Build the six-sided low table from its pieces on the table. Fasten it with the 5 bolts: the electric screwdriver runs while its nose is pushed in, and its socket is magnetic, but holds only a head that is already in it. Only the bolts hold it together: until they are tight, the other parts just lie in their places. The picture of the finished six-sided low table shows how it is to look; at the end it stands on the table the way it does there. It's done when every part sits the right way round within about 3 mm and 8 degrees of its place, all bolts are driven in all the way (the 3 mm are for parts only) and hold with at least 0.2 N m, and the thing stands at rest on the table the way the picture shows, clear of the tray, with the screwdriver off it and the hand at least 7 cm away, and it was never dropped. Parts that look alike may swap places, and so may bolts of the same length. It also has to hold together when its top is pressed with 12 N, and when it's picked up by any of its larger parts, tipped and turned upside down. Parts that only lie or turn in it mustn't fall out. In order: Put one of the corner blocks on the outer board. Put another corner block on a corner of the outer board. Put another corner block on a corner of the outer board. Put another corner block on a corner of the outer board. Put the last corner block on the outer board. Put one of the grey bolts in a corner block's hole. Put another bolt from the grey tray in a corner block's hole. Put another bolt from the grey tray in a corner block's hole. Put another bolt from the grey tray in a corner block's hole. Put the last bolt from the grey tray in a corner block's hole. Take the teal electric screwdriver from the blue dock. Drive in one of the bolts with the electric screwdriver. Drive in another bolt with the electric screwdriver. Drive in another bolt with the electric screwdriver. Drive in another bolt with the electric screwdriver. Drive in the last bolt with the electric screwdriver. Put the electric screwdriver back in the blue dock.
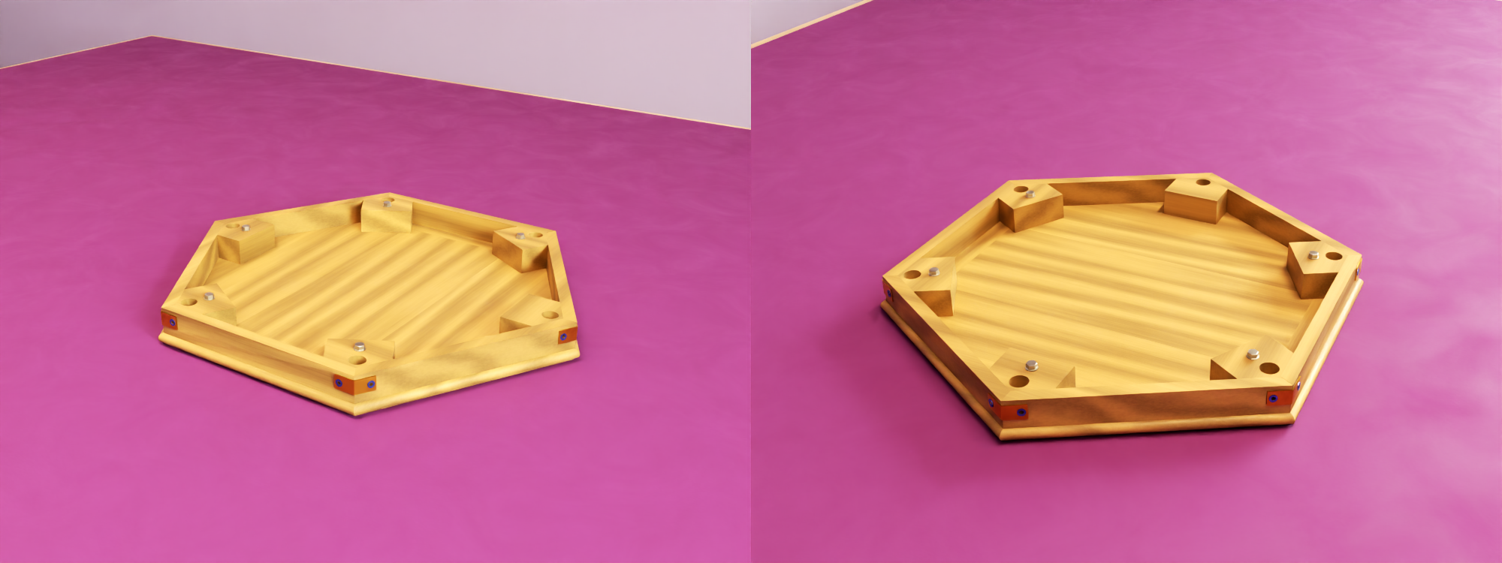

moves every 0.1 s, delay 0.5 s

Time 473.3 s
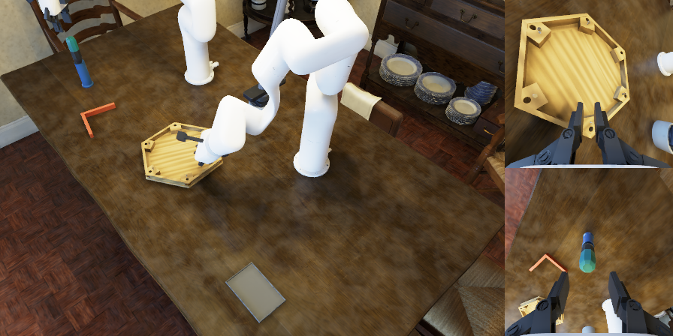C550 R326703591499600500520500598056e432631603 L458748475456574552531458586017e551630475

L499524500497503505500
L499515500
L500507500
hold
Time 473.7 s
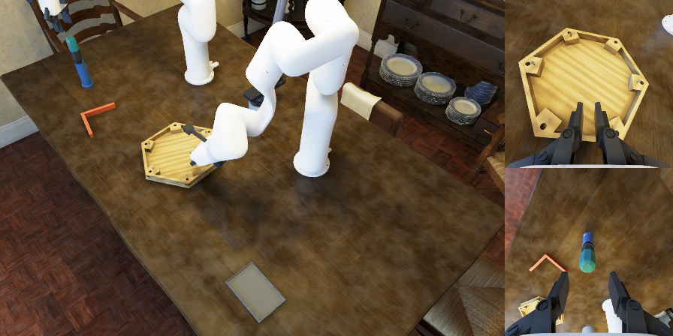C550 R326703591499600500520500598056e432631603 L455754474449569551566493575016e540631476

hold
hold
hold
hold
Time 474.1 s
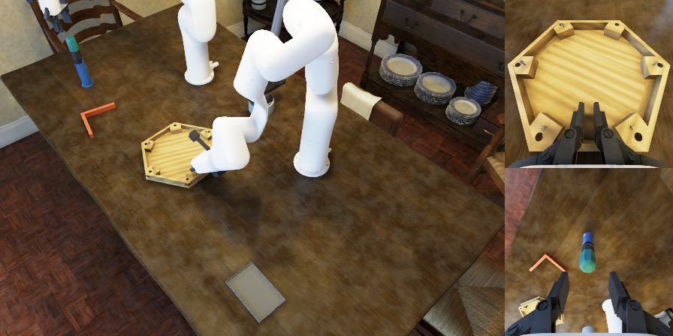C550 R326703591499600500520500598056e432631603 L455762474447568551569500572012e531633477

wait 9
L500503500
L500506500
L500507500
L499506500
L500508500
hold
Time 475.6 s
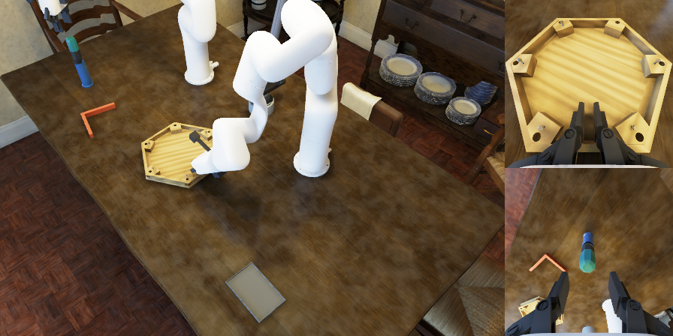C550 R326703591499600500520500598056e432631603 L455763474447568551569500572012e531633477

hold
L500506500
hold
hold
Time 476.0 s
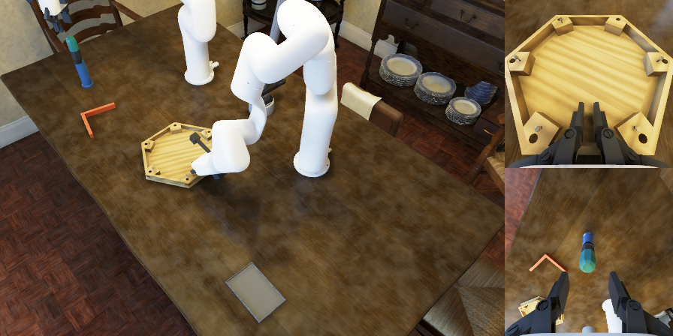C550 R326703591499600500520500598056e432631603 L455764474447568551569500572013e529634477

hold
hold
hold
hold
L500505500e496502497
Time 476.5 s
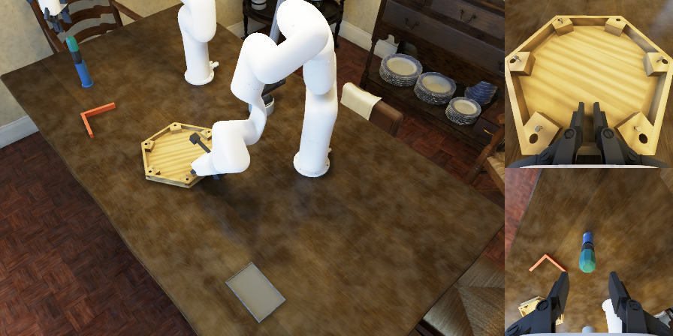C550 R326703591499600500520500598056e432631603 L455764474447568551569500572013e529634477

hold
hold
hold
hold
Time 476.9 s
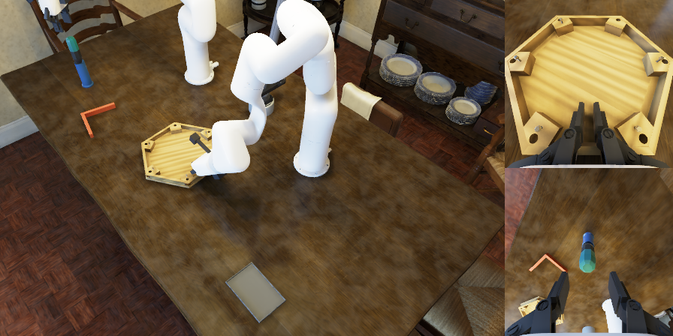C550 R326703591499600500520500598056e432631603 L455764474447568551569500572013e529634477

L500506500
hold
hold
hold
